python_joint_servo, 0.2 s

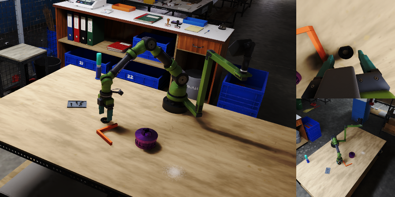R joints 5 42 18 88 -32 61 -15, 477 65 38, -1 0 -100, 29 -96 -1, 76. Camera 853 1462 948, -36 -80 -47, -93 36 10
arm.servo_j([0.086, 0.740, 0.315, 1.541, -0.551, 1.057, -0.270])
arm.gripper.move(0.076)

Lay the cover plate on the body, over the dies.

arm.servo_j([0.085, 0.744, 0.314, 1.542, -0.550, 1.051, -0.268])
arm.gripper.move(0.070)
